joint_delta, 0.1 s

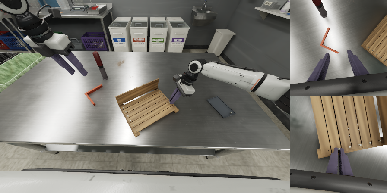R joints 77 36 -91 79 95 -73 -64, 520 -158 34, -5 25 -97, 97 24 1, 6. L joints 98 60 -81 96 91 -95 26, 514 329 255, 20 -4 -98, -17 -98 1, 56. Torso joints 332. Base. Head 2 51. Camera 146 2 535, 63 2 -78, 3 -100 0

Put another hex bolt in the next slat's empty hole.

R500499501495501497494494 E500500
